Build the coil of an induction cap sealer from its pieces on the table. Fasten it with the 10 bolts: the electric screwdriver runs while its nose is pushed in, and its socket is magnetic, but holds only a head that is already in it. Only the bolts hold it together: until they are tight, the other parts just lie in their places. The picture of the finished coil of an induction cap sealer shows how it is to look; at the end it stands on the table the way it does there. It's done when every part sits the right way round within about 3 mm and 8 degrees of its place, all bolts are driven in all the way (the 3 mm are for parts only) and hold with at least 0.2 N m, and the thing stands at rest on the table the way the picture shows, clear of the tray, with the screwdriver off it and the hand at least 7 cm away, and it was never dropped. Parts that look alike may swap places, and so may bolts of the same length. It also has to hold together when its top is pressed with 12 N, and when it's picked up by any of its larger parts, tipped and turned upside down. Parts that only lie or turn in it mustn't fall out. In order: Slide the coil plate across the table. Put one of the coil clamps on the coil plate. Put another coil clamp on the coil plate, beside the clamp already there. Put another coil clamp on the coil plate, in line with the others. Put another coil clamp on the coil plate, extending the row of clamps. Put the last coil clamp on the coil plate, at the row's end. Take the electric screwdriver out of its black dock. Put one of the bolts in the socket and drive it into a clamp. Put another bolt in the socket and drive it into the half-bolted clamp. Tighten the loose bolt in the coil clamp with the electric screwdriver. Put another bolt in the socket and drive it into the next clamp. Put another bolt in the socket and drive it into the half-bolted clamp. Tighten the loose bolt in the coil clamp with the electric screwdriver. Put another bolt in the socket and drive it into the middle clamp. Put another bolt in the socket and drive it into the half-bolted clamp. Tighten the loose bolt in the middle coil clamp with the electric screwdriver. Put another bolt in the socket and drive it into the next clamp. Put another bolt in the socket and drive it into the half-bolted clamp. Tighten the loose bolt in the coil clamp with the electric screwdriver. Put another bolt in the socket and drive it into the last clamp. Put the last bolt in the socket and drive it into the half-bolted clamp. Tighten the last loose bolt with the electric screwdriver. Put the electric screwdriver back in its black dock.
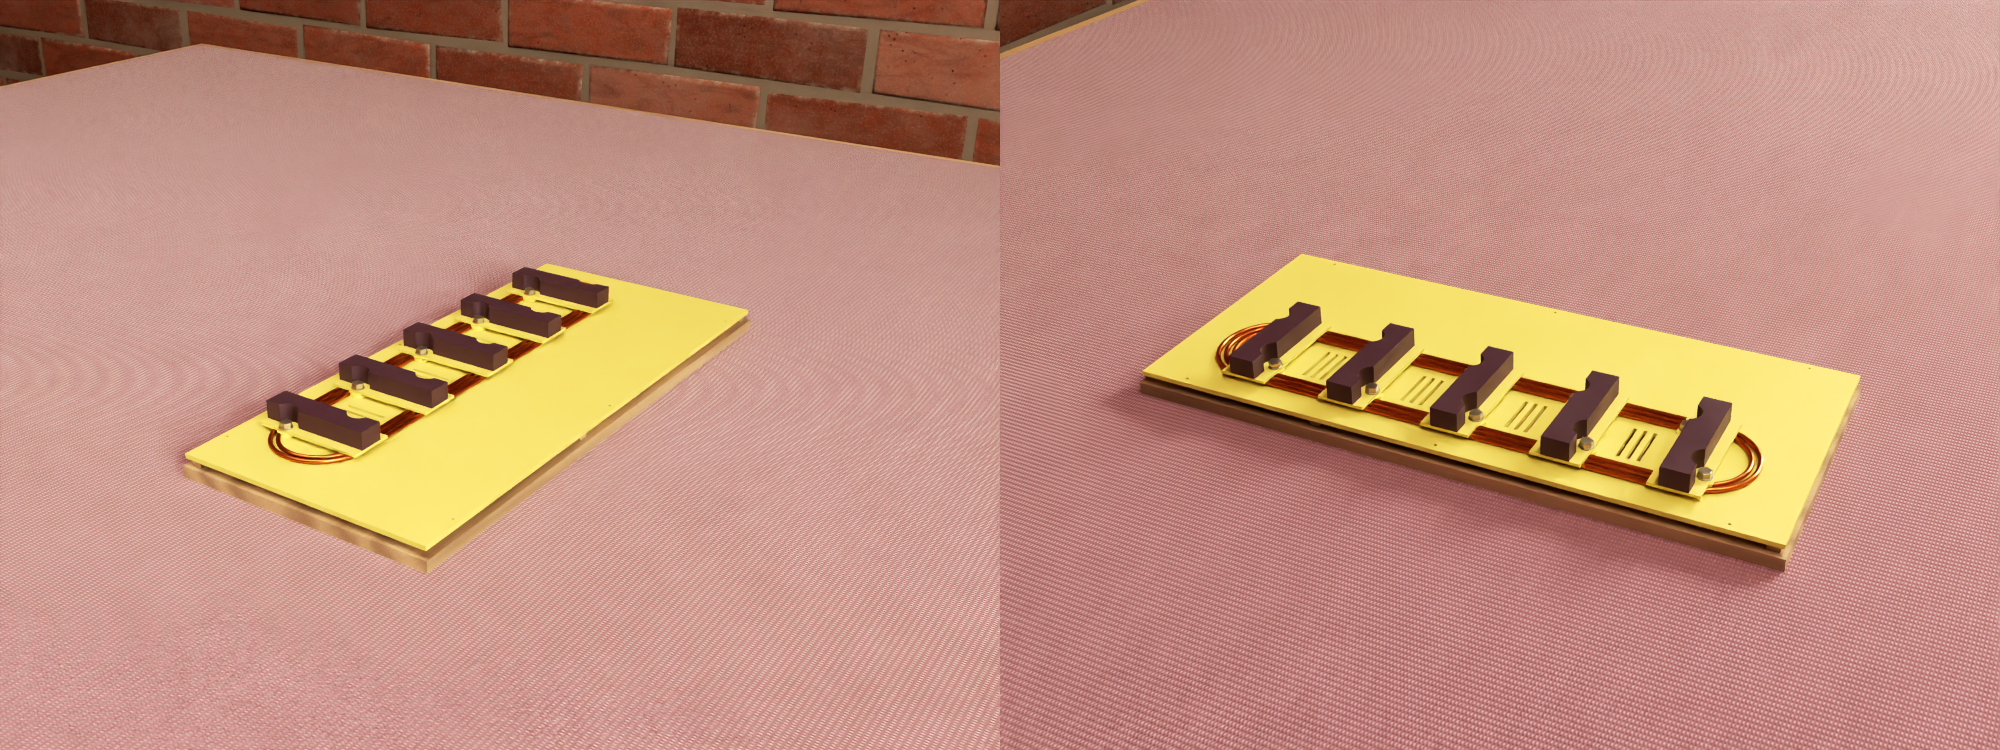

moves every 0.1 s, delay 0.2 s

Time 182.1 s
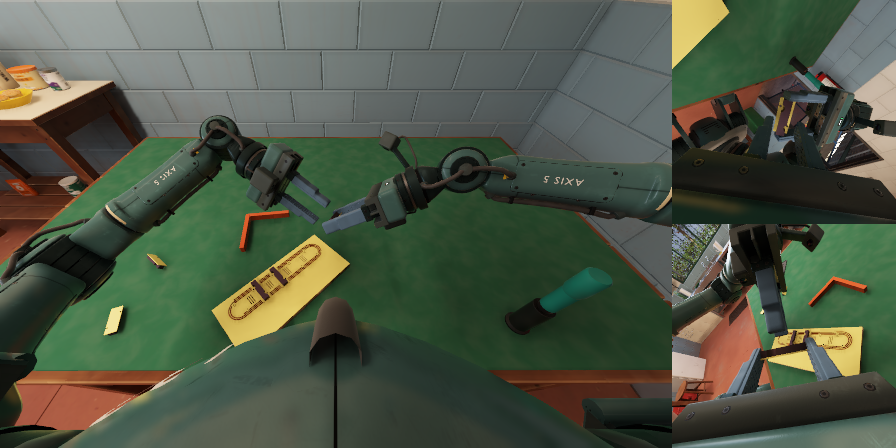C548 R496576318413550500525544586058e612542288 L493573320580541457555420525030e401573290 E500548

L508505496
L506503497
hold
L501500499
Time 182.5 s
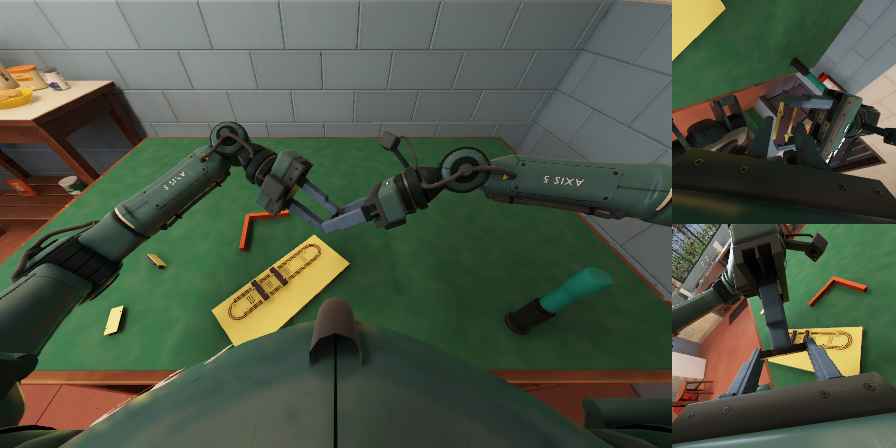C548 R496576318413550500525544586058e612542288 L497575318580542457555421525030e402574291 E500548

L500500500500499500470
hold
hold
hold
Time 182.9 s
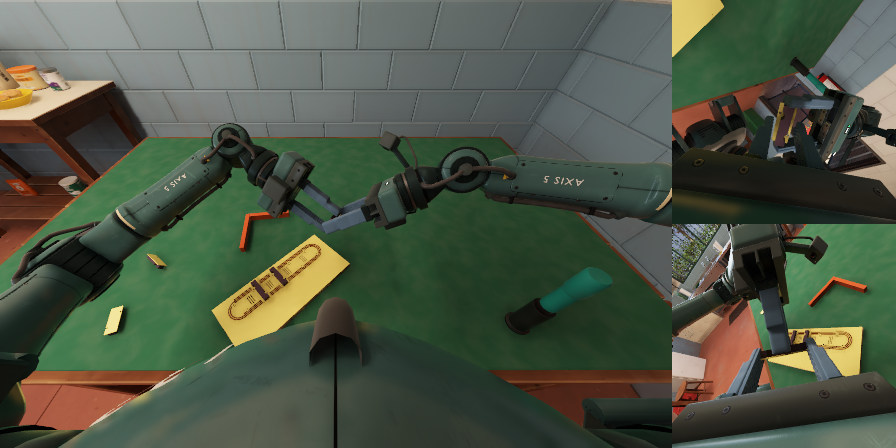C548 R496576318413550500525544586058e612542288 L497576317580542457555421525025e402574290 E500548

hold
hold
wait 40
R500500500501500500521
hold
